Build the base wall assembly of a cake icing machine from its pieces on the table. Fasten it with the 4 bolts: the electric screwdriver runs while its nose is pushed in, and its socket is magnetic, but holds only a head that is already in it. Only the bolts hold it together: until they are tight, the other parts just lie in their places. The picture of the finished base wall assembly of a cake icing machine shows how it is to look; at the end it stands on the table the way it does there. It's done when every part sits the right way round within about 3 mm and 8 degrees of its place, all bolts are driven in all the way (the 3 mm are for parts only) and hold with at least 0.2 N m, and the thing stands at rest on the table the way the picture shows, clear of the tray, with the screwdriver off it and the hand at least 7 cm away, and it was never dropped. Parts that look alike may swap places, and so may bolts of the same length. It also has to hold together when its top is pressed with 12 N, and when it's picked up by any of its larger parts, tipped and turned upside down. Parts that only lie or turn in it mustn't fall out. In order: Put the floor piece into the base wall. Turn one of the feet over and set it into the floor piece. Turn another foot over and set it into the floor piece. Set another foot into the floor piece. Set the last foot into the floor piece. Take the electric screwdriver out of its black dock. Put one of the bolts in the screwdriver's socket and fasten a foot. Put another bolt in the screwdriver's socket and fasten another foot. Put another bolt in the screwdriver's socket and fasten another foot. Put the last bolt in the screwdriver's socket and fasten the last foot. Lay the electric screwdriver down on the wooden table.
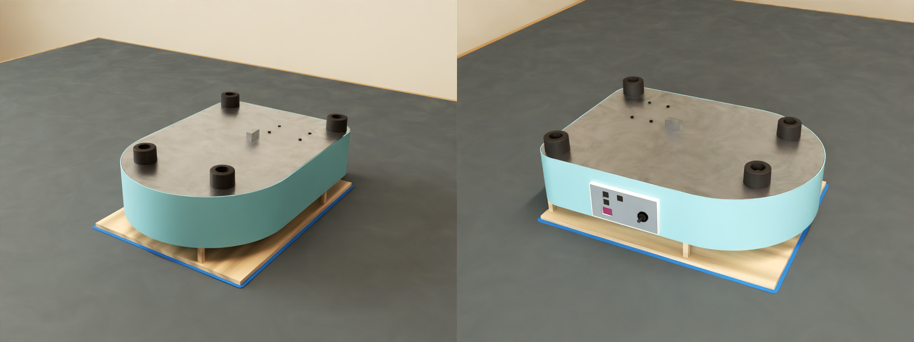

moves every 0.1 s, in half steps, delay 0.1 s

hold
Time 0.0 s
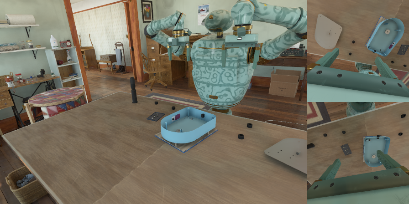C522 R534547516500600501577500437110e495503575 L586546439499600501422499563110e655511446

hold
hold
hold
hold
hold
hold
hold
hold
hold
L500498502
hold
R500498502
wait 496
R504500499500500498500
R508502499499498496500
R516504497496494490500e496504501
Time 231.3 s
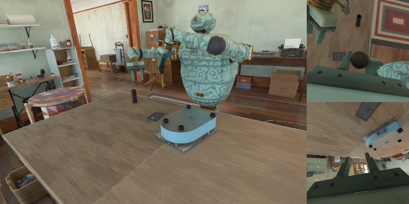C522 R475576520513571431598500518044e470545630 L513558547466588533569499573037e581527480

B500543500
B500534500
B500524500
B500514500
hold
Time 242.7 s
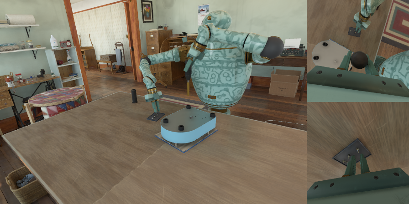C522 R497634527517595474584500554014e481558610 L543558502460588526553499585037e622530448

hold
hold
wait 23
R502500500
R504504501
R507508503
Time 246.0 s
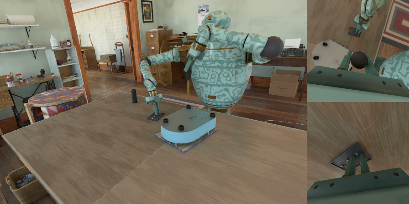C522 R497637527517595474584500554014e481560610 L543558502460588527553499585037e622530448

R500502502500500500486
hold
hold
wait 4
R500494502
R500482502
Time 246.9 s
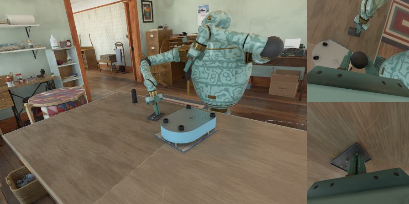C522 R497637528517595474584500554003e481560610 L544558502460588527553499585037e622530448

R500470500
R502468502
R502478502
R500490500
hold
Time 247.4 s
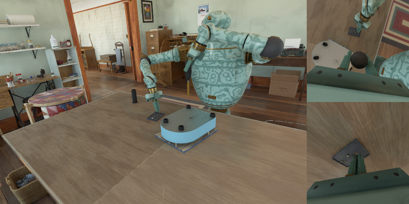C522 R498632528517595474584500554003e481558611 L543558502460588527553499585037e622530448

hold
hold
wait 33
R502488502 L500498502498504502500
R502474500 L499498504494508503500
R502460498502508498500 L499498506491512506500
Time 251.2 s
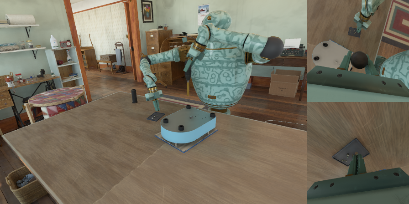C522 R498629528517595474584500554003e481557612 L543558502460588526556500583037e621530448

R503454493503516493500 L501498508487518508500
R504462489506524489500 L502500510485520509500
R506474487506530487500 L500500510485520509500
R508482485506532485500 L498500511485522509500
R510484484506532485500 L498498511485522509500
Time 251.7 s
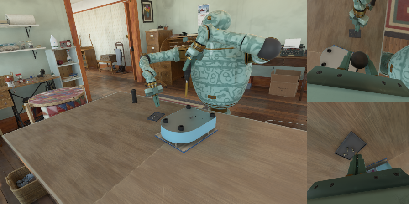C522 R499621525520594474594489533003e480554610 L543559504458588522569515571037e619531449

R507482483506534485500 L498498511483520509500
R507482483506534485500 L500498510485520509500
R507482483506532485500 L500498510485522509500
R505482481506532485500e498488486 L500500510485522509500
R505482481506534485500 L498500511485522509500
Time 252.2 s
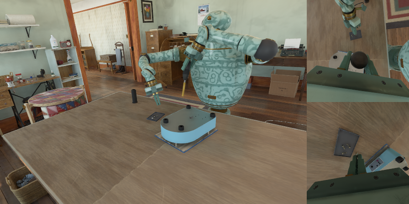C522 R500617520525593472597475503003e480553606 L542559507455587518579530553037e617532449

R505480479506534485500 L498498511483522509500
R505480479506532485500 L500498510483520509500
R502478477506532485500 L500496510485520509500
R502478477506534485500 L500496512485522509500
R502480477506534485500 L498498511485522509500
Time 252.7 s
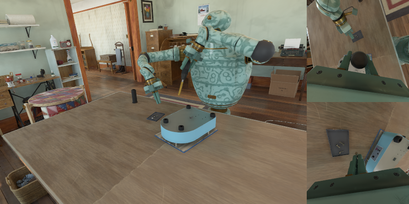C522 R501611514529591469588462472003e479551603 L541559509451586515585543531037e615533450

R500478478506534485500 L498498511485522509500e488516504
R500476478506534485500 L498498511485520509500
R502476475506532485500 L500500512483520509500
R502478475506532487500 L500498512484522511500
R500476474506532487500 L500498510486522511500
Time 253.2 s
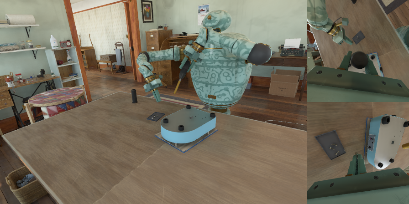C522 R501606509531589466571454447003e479549600 L540560512448584513585551510037e612536451

R498474474504534485500 L500498510485522509500
R497472472504534485500 L500498510485520509500
R497472472506534485500 L498498512483520509500
R497472472506532485500 L498498512483522509500
R495472472506532485500 L498500512485522509500
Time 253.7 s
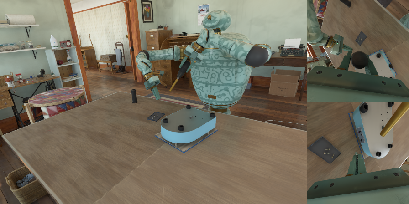C522 R501599500532586460542450425003e479546594 L539560515443581512580558483037e610539452

R498476476504528487500 L495502509485520509500
R499480482503522491500 L492504503485518509500
R498488490501514496500 L485512496491514506500
L478520491496506503500
R502500500 L478520491
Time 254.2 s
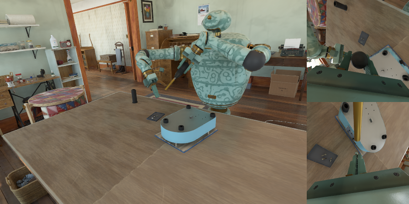C522 R500595496531585457525449418003e479544592 L536563515441580512573560467037e608544453

L483514495
L491504497
hold
hold
hold
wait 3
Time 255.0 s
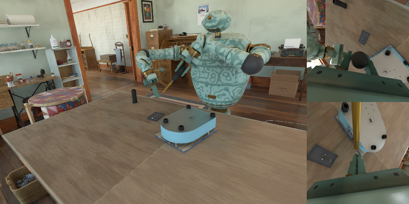C522 R500595496531585457525449418003e479544592 L533565514441579512573560467037e608547454

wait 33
L502498500
L498500498
L491504495
L487508494
L487510494
R500496502 L489506496
L493504497
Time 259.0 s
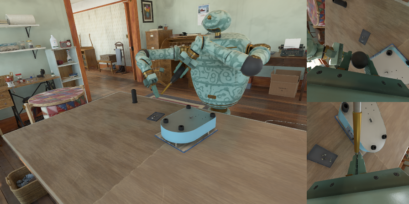C522 R500595496531585457525449418003e479544592 L531567513441580512573560467037e607549454

L498502500
R502498500 L500502502
R502498500502500498500 L501502504
L499502504
R502496502506506497500 L499502504500502500500
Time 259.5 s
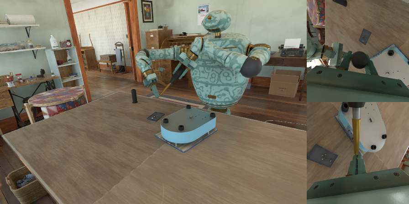C522 R500595496531585457525449417003e479544592 L530568513440579512573560467037e607550454

R503496504512510496500
R503496504513512494500 L500500500491510495500e493502505
R502496502511512494500 L500500498482520491500
R502496502508508497500 L500502498476526488500
L500502500473528486500
